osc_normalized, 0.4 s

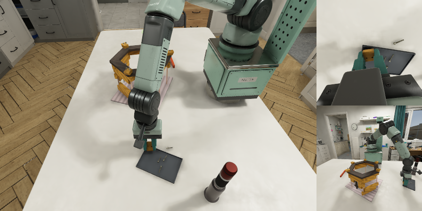R 409 322 33, -2 8 -100, -99 10 3, 24. Camera 395 648 584, -4 -70 -72, -100 7 -1

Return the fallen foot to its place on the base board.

[0.080, -0.125, 0.299, -0.009, 0.009, 0.291, 1.00]
